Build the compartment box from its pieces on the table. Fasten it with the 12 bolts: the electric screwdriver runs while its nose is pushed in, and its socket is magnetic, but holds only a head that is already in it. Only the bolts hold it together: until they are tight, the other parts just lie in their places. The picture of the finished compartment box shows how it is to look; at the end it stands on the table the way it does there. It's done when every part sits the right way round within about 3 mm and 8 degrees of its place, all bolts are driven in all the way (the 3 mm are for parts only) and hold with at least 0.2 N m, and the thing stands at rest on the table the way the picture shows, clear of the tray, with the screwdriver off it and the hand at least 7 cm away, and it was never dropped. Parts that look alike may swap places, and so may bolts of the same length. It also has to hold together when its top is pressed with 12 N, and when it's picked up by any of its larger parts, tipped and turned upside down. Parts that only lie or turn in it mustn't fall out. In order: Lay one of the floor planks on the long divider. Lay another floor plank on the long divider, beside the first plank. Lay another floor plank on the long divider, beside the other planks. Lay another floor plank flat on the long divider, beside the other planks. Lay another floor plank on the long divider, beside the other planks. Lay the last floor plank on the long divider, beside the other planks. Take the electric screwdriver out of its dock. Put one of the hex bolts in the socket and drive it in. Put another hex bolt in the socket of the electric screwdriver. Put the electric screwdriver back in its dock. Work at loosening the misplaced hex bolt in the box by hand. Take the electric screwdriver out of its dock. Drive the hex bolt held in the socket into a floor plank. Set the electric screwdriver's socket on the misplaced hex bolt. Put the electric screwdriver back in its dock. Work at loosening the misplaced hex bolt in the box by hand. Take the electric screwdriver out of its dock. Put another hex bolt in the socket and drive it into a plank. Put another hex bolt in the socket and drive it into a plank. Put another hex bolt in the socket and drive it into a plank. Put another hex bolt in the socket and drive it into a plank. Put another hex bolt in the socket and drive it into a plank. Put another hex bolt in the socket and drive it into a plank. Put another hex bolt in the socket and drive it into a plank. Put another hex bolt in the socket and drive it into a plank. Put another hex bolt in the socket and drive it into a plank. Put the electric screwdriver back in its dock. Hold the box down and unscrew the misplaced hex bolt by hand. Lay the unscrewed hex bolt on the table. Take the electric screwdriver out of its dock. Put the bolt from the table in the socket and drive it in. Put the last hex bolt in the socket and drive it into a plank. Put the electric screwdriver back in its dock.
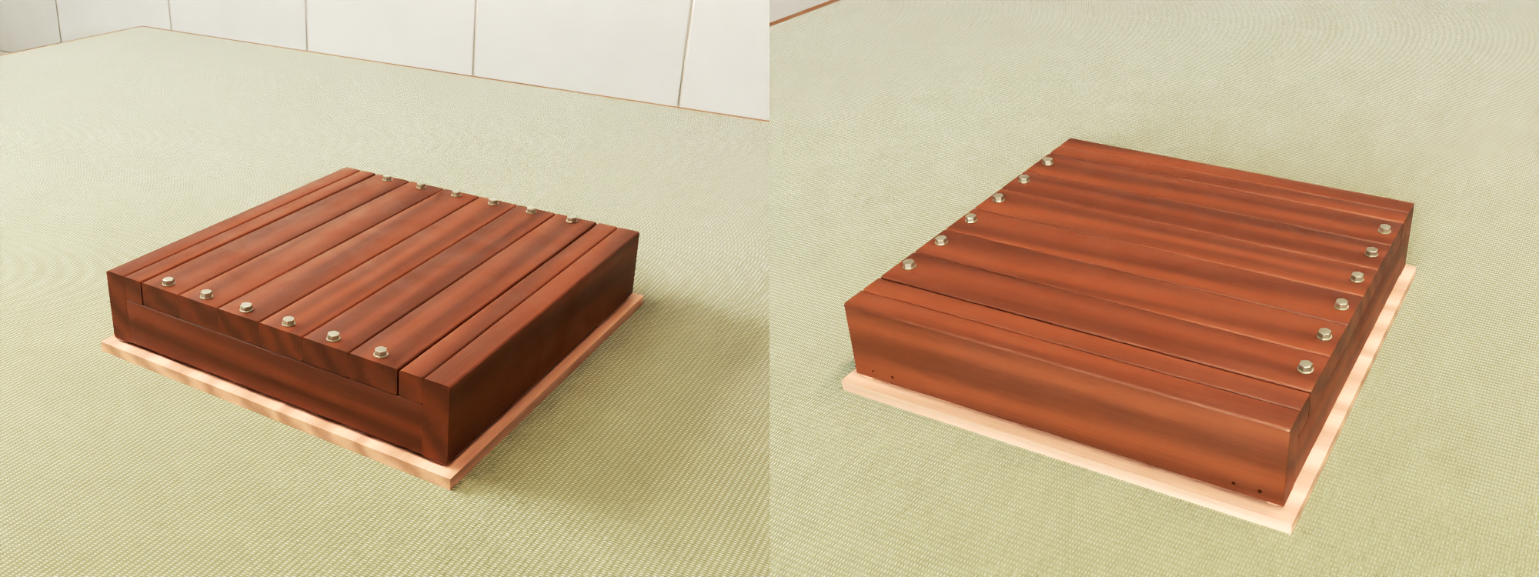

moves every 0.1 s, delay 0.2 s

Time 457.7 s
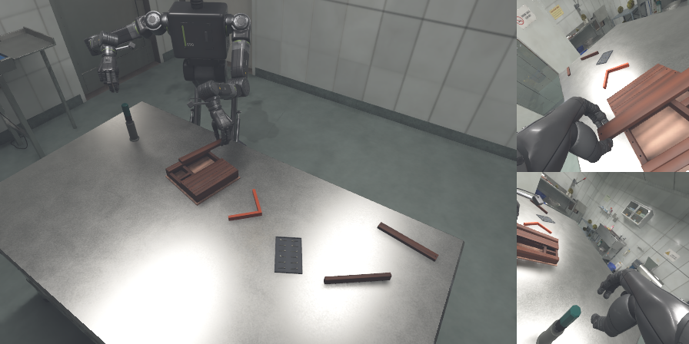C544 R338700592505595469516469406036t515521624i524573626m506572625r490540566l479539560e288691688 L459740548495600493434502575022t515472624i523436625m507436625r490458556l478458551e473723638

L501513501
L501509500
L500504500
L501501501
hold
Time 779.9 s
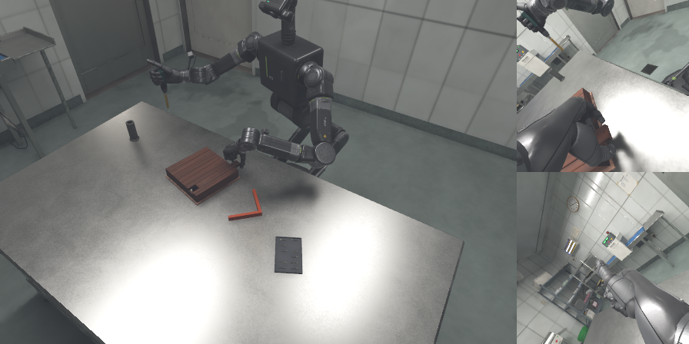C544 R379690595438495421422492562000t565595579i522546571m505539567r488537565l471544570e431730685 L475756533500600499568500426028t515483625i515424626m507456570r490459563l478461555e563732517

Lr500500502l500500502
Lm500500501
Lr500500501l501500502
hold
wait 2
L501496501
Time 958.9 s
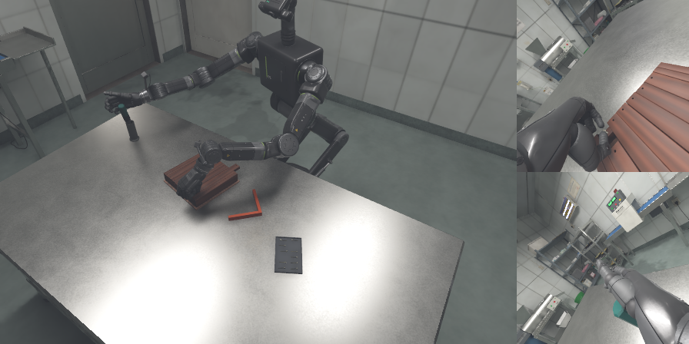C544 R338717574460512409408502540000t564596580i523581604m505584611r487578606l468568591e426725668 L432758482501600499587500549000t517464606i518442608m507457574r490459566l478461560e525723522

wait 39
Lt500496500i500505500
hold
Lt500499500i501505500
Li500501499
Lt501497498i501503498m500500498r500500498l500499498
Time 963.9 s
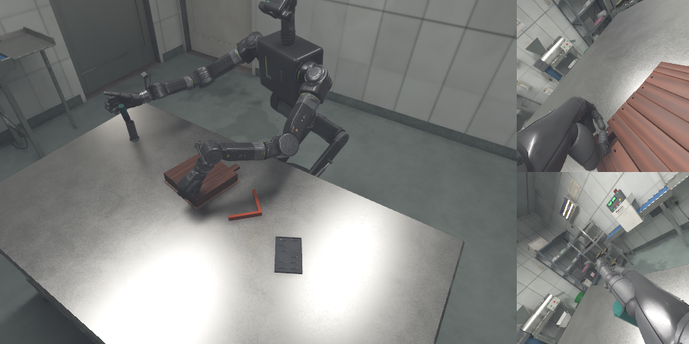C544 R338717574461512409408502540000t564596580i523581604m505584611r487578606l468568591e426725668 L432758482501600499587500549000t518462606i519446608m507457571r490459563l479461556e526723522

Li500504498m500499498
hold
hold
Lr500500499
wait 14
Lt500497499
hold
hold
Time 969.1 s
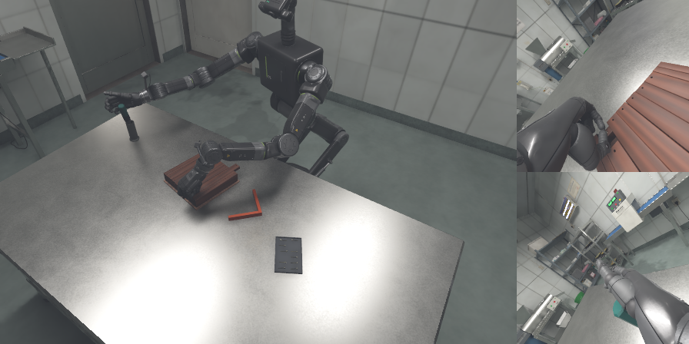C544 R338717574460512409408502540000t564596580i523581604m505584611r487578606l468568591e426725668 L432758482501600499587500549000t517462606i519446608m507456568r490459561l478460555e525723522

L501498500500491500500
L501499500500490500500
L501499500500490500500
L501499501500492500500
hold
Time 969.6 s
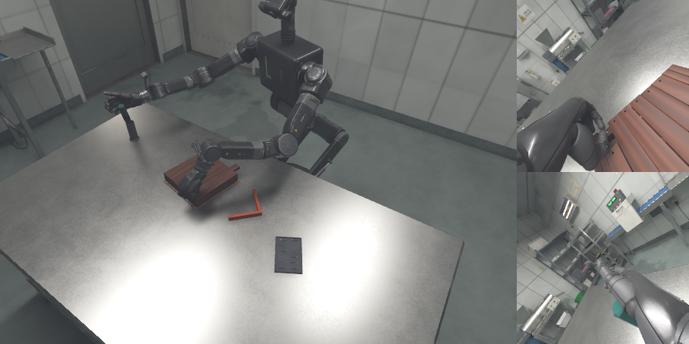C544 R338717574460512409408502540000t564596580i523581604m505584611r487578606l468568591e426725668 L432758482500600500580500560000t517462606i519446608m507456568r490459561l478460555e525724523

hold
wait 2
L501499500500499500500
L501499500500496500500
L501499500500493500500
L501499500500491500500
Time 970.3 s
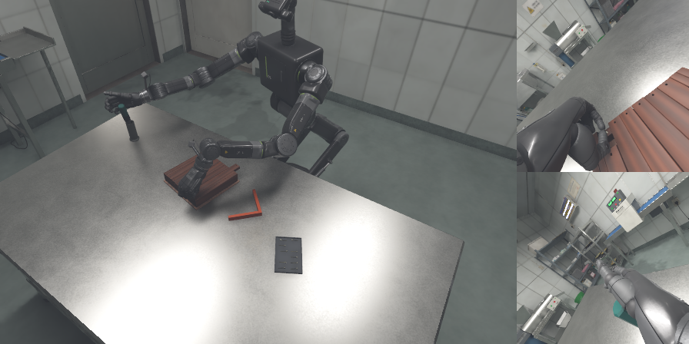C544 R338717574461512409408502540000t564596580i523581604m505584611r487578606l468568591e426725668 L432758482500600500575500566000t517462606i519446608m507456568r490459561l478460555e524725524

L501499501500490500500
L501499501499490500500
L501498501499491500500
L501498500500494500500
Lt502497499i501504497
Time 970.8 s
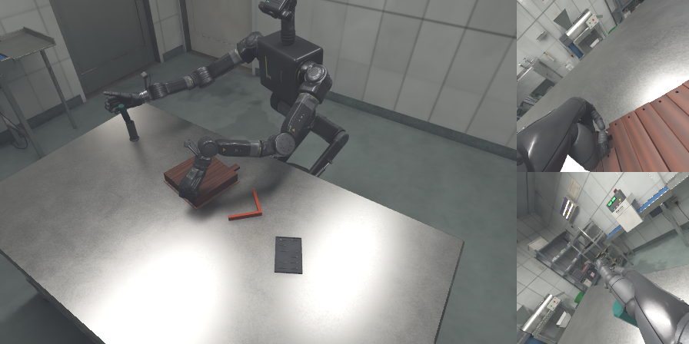C544 R338717574460512409408502540000t564596580i523581604m505584611r487578606l468568591e426725668 L432758482500600500564500577000t517462606i519446608m507456568r490459561l478460555e522725525

hold
hold
hold
L500499501500498500500
L500499501500495500500
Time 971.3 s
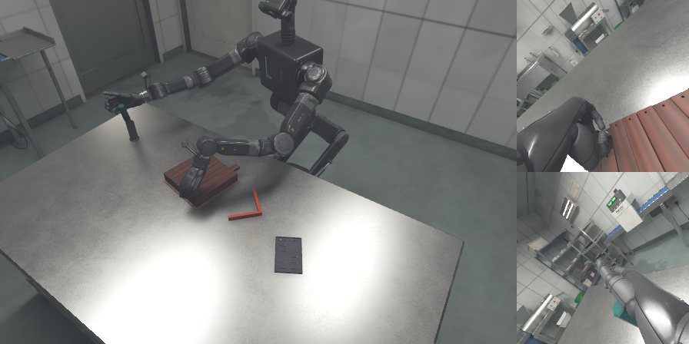C544 R338717574460512409408502540000t564596580i523581604m505584611r487578606l468568591e426725668 L432758482500600500560500580000t517462606i519446608m507456568r490459561l478460555e521725526

L501499501500492500500
L501499501500491500500
L501498501500490500500
L501499501500490500500
L501499501500492500500
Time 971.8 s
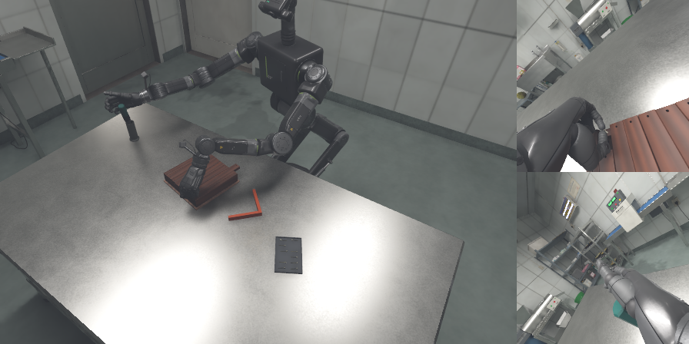C544 R338717574460512409408502540000t564596580i523581604m505584611r487578606l468568591e426725668 L432758482500600500552500586000t517462606i519446608m507456568r490459561l478460555e520725527

L501499501500495500500
hold
hold
hold
hold
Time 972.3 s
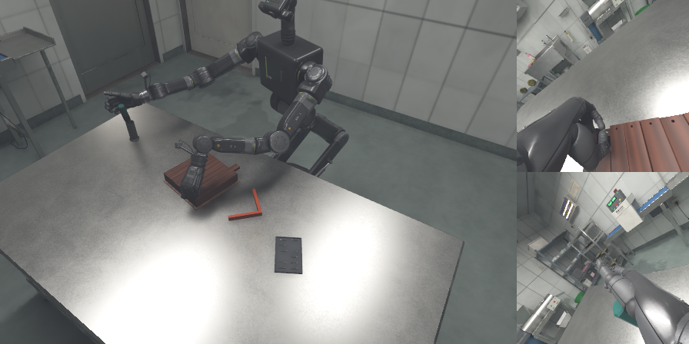C544 R338717574460512409408502540000t564596580i523581604m505584611r487578606l468568591e426725668 L432758483500600500541500591000t517462606i519446608m507456568r490459561l478460555e517724528

hold
hold
L501499500
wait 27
Lt500498500i500502499
Lt500501500i500499500
hold
L501499500t500502500i500498500
Lt500503500i500497500
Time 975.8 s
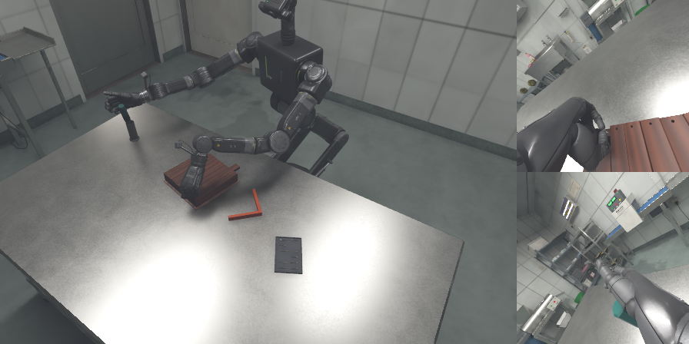C544 R338717574460512409408502540000t564596580i523581604m505584611r487578606l468568591e426725668 L432758483500600500541500591000t517463606i519445608m507456568r490459561l478460555e517724528

Lt500503500
Li499497500m500500501r500500501l500500501
Lt501500500m500501503r500500502l500501502
Lm500501504r500501503l501501503
Lr500501503l501501503
L501498500m499500502r500500502l500500502
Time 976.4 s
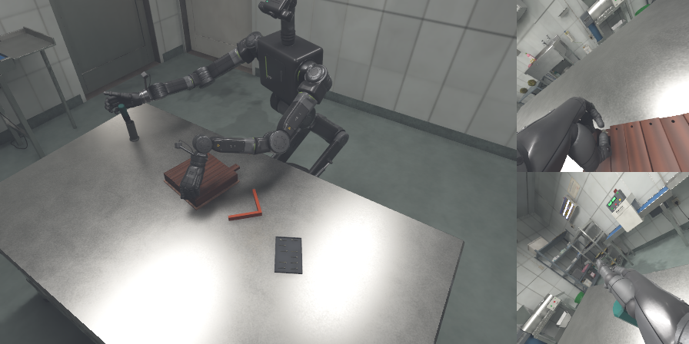C544 R338717574460512409408502540000t564596580i523581604m505584611r487578606l468568591e426725668 L432758483500600500541500591003t517466606i518441608m507456569r490459562l478460556e517724528

L501496500m499500502r500500502
L501493501500502500500l500500501
L501491501500505500500
L501489500500510500500
L500489500500515500500e508496490
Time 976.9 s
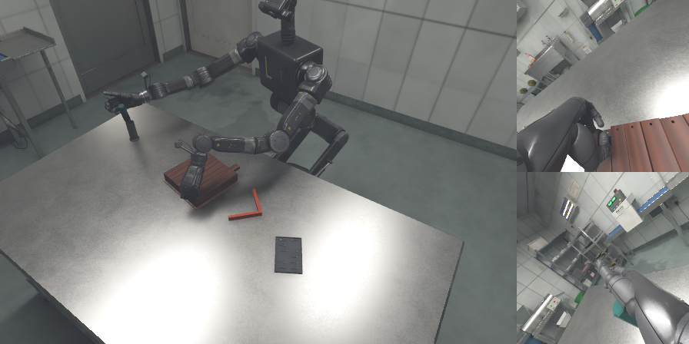C544 R338717574460512409408502540000t564596580i523581604m505584611r487578606l468568591e426725668 L432757483500600500542500591002t518466606i518440608m506457574r490460566l478461559e517724528

L500488500500517501500
L501488499500518500500
L501489500500516500500
L501492500500513501500
L500496501500508501500
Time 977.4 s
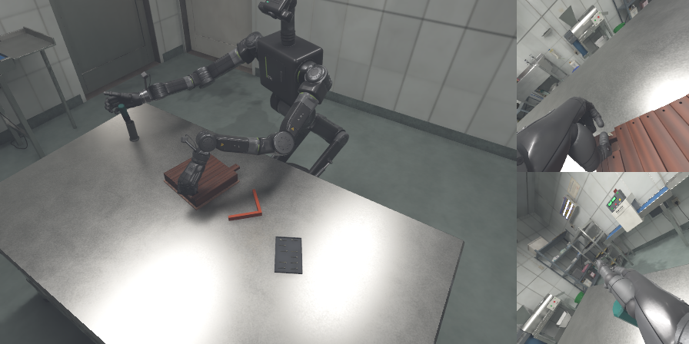C544 R338717574460512409408502540000t564596580i523581604m505584611r487578606l468568591e426725668 L432752483501600500564500577002t518466606i518440608m506457574r490460566l479461560e521722524

L501498500
hold
hold
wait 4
Lt500501502i500499502
Lt500508509i498490511
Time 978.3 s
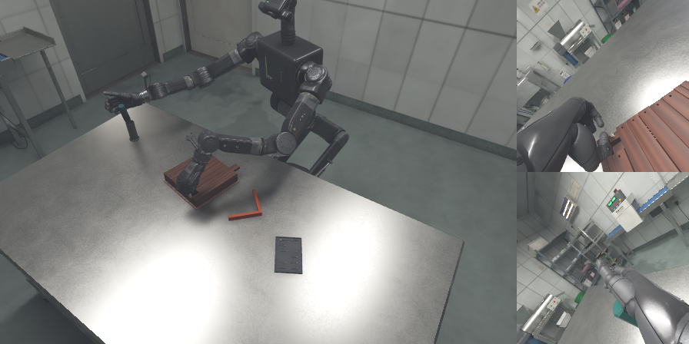C544 R338717574460512409408502540000t564596580i523581604m505584611r487578606l468568591e426725668 L432750482500600499573500569002t518466606i518440608m506457574r490460566l479461560e523722522

Lt500524517i497473517
Lt500537515i497464512
Lt500535507i500469503
Lt498521500i501484499
Lt497510498i500493498
Li500498499
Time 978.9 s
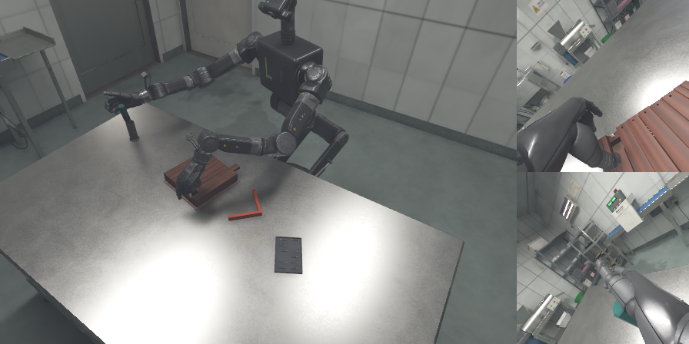C544 R338717574460512409408502540000t564596580i523581604m505584611r487578606l468568591e426725668 L432750482500600499573500569059t518503625i515402625m506457574r490460566l479461560e523722522

hold
Lt500497501i500503501
L500501501t500491501i500508500
L499503502t500489501i500510500
L500503502t500488500i500509499
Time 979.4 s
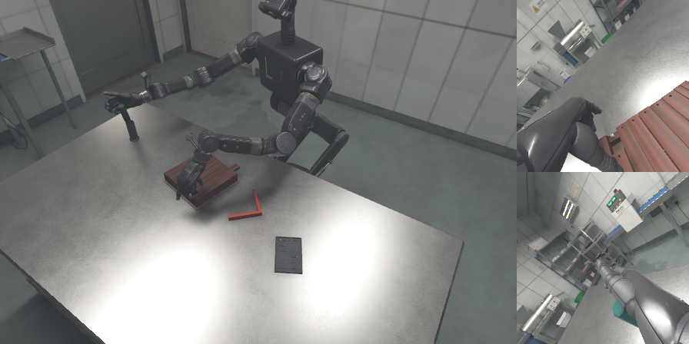C544 R338717574460512409408502540000t564596580i523581604m505584611r487578606l468568591e426725668 L432750482500600499573500569069t515512623i515400625m506457574r490460566l479461560e523722522

Lt500488500i500510500
Lt500488500i500512500
Lt500487500i500512500
Lt500489500i500511500
Lt500490500i500512500
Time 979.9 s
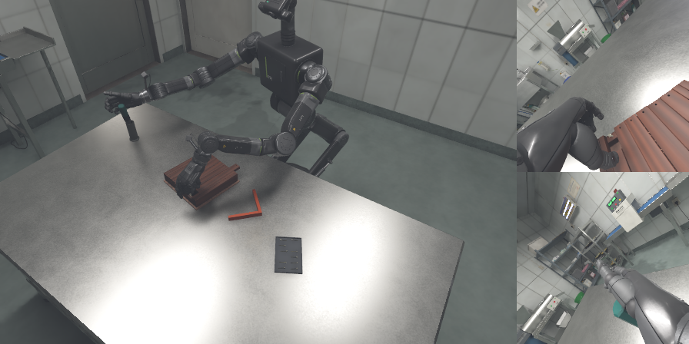C544 R338717574460512409408502540000t564596580i523581604m505584611r487578606l468568591e426725668 L431751483500600499573501569041t515493624i515417626m506457574r490460566l479461560e523722523

Lt500491500i500512500
Lt500491500i500511500
Lt500490500i500506500
Lt500498500i500503499
Lt500496499i501507498m500500499r500500499l500500499
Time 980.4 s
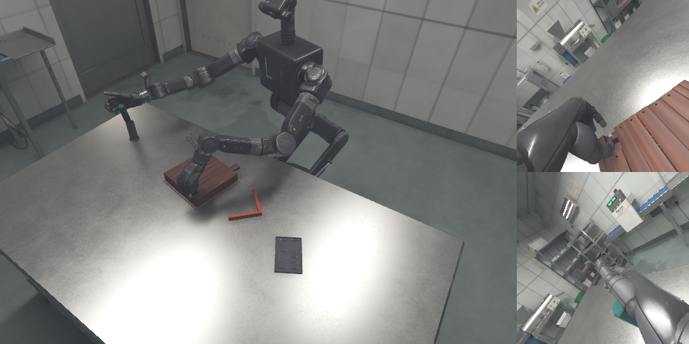C544 R338717574460512409408502540000t564596580i523581604m505584611r487578606l468568591e426725668 L431751483500600499573500569016t515477625i515435626m506457574r490460566l479461560e523722523

Lt500492498i501511497m501500497r500500497l500500497
Lt501490497i502511497l501500497
Lm500500497r500500497l501499497
Lt500496499i500502499m500500497r500500497l501499498
Lm500500497r500500497l500500498
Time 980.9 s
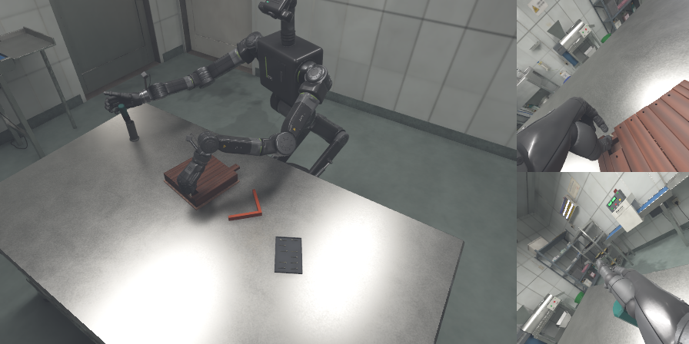C544 R338717574460512409408502540000t564596580i523581604m505584611r487578606l468568591e426725668 L431751483500600499573500569000t516465623i517448623m507457571r490460564l479461557e523722523

Lm500500497r500500497l500500498
Lm500500497r500500497l500500498
Lt499504502i498490503m500500506r500500505l500501505
hold
hold
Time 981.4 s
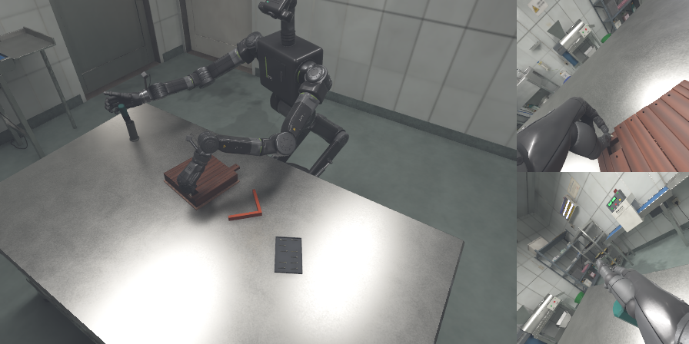C544 R338717574460512409408502540000t564596580i523581604m505584611r487578606l468568591e426725668 L431751483500600499573500569000t516463622i517449622m507457567r490460559l479460554e523722523

Lr500500502
hold
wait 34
L501500500
L501502500
L501503500
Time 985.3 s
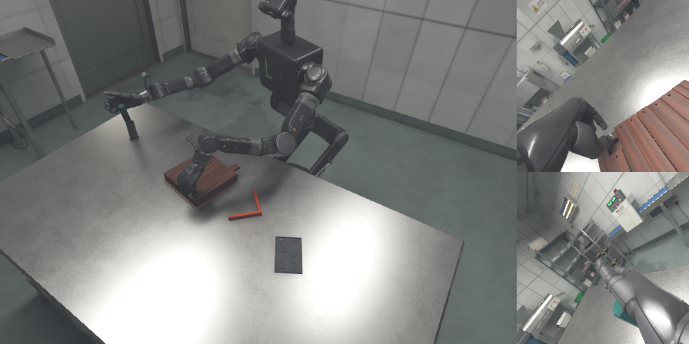C544 R338717574460512409408502540000t564596580i523581604m505584611r487578606l468568591e426725668 L431751483500600499573500569004t515467624i516440625m507457574r490460566l479461559e523722523

L501503501
L501504501
L501504501
L501504500501500499500
L501503500
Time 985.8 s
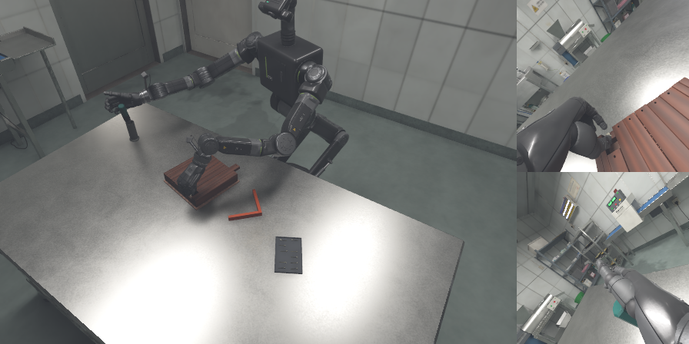C544 R338717574460512409408502540000t564596580i523581604m505584611r487578606l468568591e426725668 L431753483500600499573500569004t515467624i516440625m507457574r490460566l479461559e523723523

L501502500500500500500
L502501501
L502500501
hold
hold
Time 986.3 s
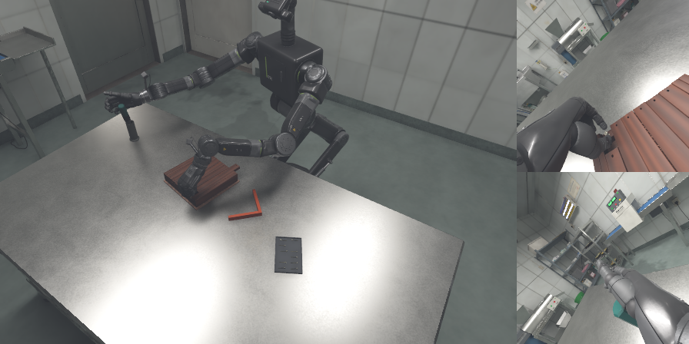C544 R338717574460512409408502540000t564596580i523581604m505584611r487578606l468568591e426725668 L431755483501600500573500569004t515467624i516440625m507457574r490460566l479461559e523723523

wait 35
Lt500496500i500503500
Li500504500
Lt500496500
Lt500501500i500504500
Li500504500
Li500505500
Lt501496499i501503499
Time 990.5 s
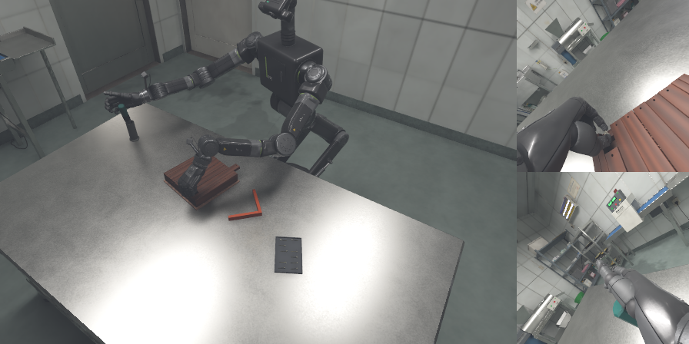C544 R338717574460512409408502540000t564596580i523581604m505584611r487578606l468568591e426725668 L431755483501600500573500569000t515464624i516443625m507457574r490460566l479461559e523724523

Lt501491498i501507497m500500498r500499498l500499498
Lt501489497i502509496m500500497r500500497l501500497
Lm500500497l501500497
Lm500500497r500500497l501500498
Lm500500497r500500497l500500498
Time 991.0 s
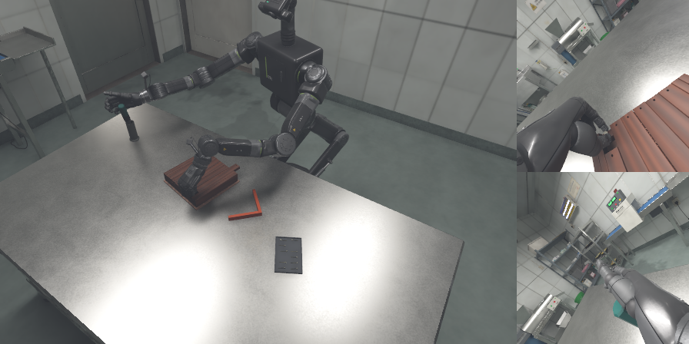C544 R338717574461512409408502540000t564596580i523581604m505584611r487578606l468568591e426725668 L431755483501600500573500569000t515463624i516446625m507457572r490460564l479461557e523724523

Lm500500497l500500498
Lm500500497r500500497l500500498
Lm500500497l500499498
Lm500500497r499499497l500499498
Lm500500497
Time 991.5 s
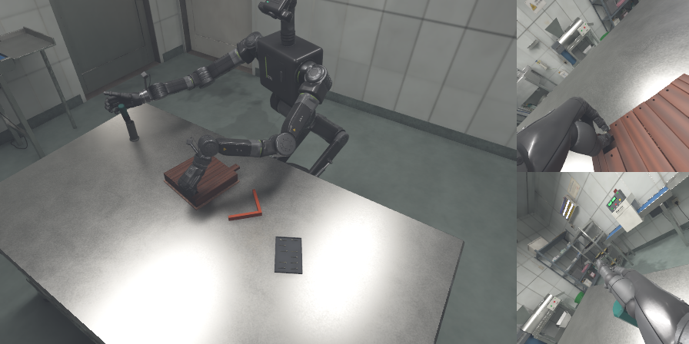C544 R338717574460512409408502540000t564596580i523581604m505584611r487578606l468568591e426725668 L431755483501600500573500569000t515463624i517446625m507457568r491460560l479461554e523724523

Lm500499498l500499499
Lr500499499l500499499
Lm500499499
Lr500498499l500499499
hold
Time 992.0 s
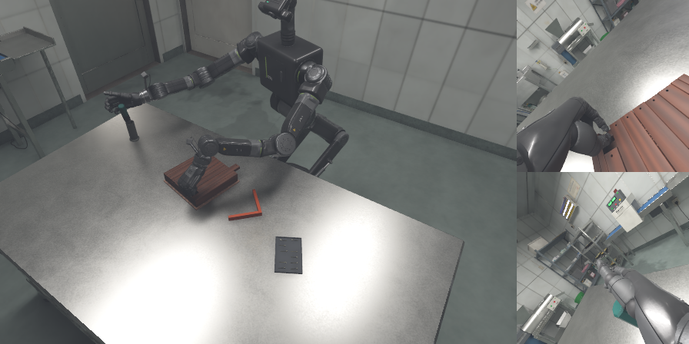C544 R338717574460512409408502540000t564596580i523581604m505584611r487578606l468568591e426725668 L431755483501600500573500569000t515463624i517446625m507456563r490459557l479459552e523724523

hold
Lt502490497
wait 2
Li501509497m500500501
Lt499501499i500499499m500500502r500500502l500500501
Lt499505500i501495500r500501502l500501502
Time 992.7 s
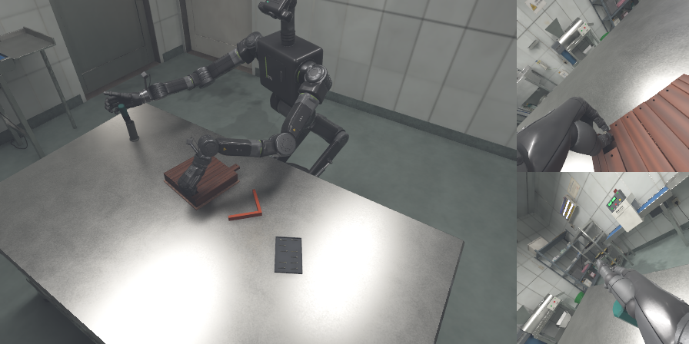C544 R338717574460512409408502540000t564596580i523581604m505584611r487578606l468568591e426725668 L431755483501600500573500569000t516462624i517446625m507455563r490457556l478458551e523724523

Lt497504500i503496500m500500502r500501503
Lt494501500i506499500m500500502l501501502
Lt491497500i507503500m500500502r500500502
Lt492495500i506505500m500500502
Lt497494500i502505500r500500501l500500501
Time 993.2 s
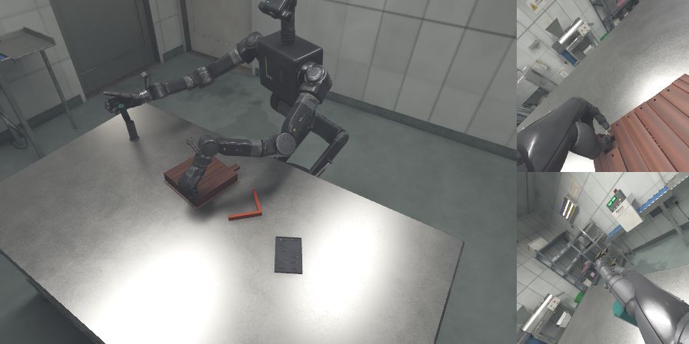C544 R338717574461512409408502540000t564596580i523581604m505584611r487578606l468568591e426725668 L432755483501600500573500569003t513467624i520442625m507455566r490458559l478459553e523724523

Lt504492499i498508498m500500502r500500501
Lt507490498i495511497l500500501
Lt509493499i495509498r500500501
Lt509494499l500500501
Li498505497
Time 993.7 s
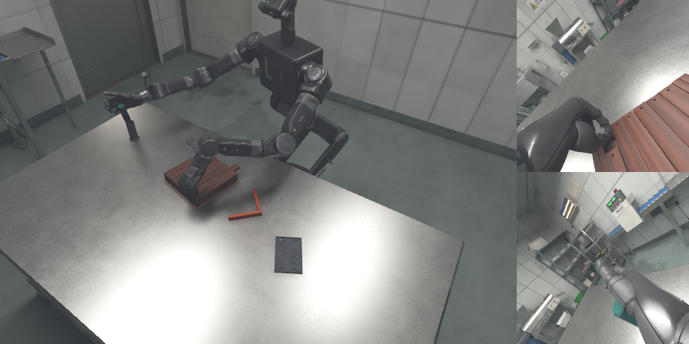C544 R338717574461512409408502540000t564596580i523581604m505584611r487578606l468568591e426725668 L432755483501600500573499569000t509460624i523450625m507455569r490458561l479459555e523724523

Lt506491497
Lt503491496i498504497
Lt502491496
Lt502491496i498504498m500500501
Lr500500501
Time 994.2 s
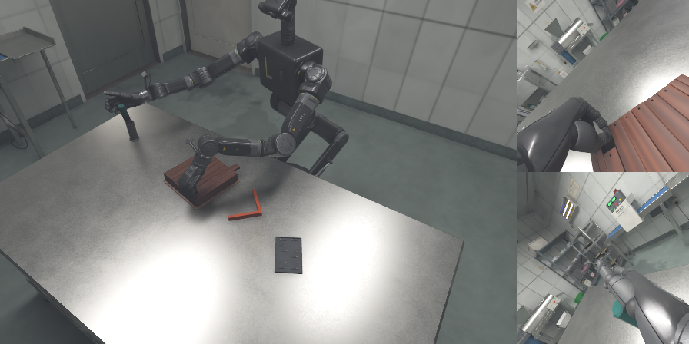C544 R337717574460512409408502540000t564596580i523581604m505584611r487578606l468568591e426725668 L431755484501600500573499568000t518460624i520452623m507455569r490458561l479459555e523724524

Li500505498
Lt499503500i499494502
Lt499505501i498492502
Lt499507500i498490501
Lt498505500i500494500
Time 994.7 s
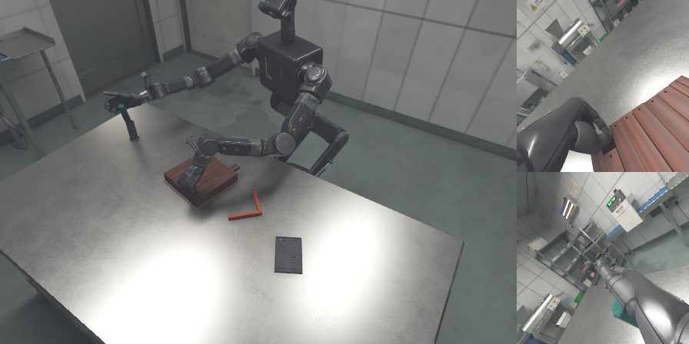C544 R337717574460512409408502540000t564596580i523581604m505584611r487578606l468568591e426725668 L431755484500600500573500568000t518461624i517449624m507455570r490458562l478459556e523724523

Lt494502500i504498500
Lt491499500i508501500
Lt490495500i509504500
Lt495494500i506506500
Lt501493499i500507499
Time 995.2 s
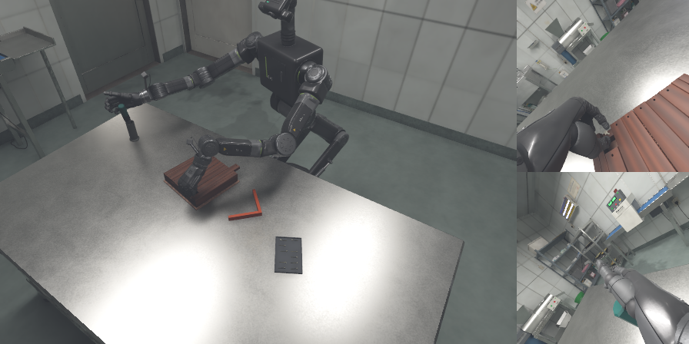C544 R338717574461512409408502540000t564596580i523581604m505584611r487578606l468568591e426725668 L432755483501600500573500569002t510466624i522443625m507455570r490458562l478459556e523724523

Lt506491498i495510497
Lt508490498i494512496
Lt509494499i496509497
Lt509494499i498505498
hold
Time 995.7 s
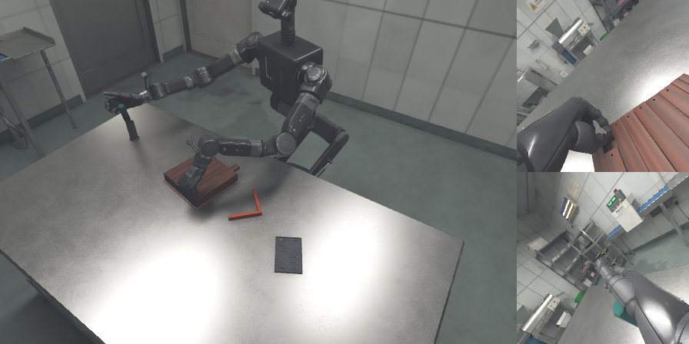C544 R338717574460512409408502540000t564596580i523581604m505584611r487578606l468568591e426725668 L432755483501600500573499569000t509460624i522450625m507455570r490458562l478459556e523724523

Lt506491497i498505498
Li498504498
Lt502492496
Lt502491496
Li499505498
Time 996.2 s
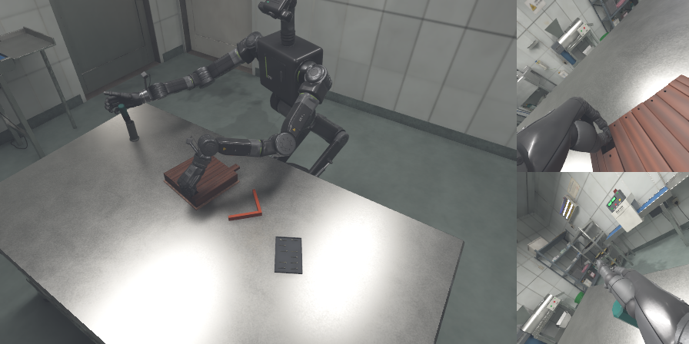C544 R337717574460512409408502540000t564596580i523581604m505584611r487578606l468568591e426725668 L431755484500600500573500568000t518460624i519452624m507455570r490458562l478459556e523724524

hold
Lt499504501i498493502
Lt499508500i498490501
hold
Lt496505500i502496500
